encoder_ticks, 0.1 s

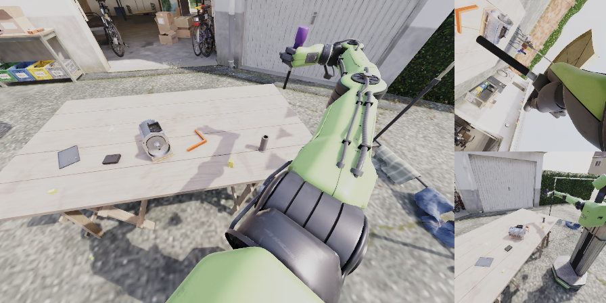R joints -3 92 24 88 0, 399 -730 470, 97 -26 -4, 26 96 -6, 0, tips 9 57 120, 19 43 117, 6 47 74, -9 35 62. Torso joints 697. Base. Head -48 50. Camera 99 -59 688, 43 -48 -76, -74 -67 0
2011,3099,2320,3046,2044,0,9,57,120,19,43,117,6,47,74,-9,35,62,697,0,0,2048,1502,2616

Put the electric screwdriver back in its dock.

2010,3103,2343,3031,2051,0,22,82,106,21,33,112,6,45,72,-9,37,61,697,0,0,2049,1503,2616
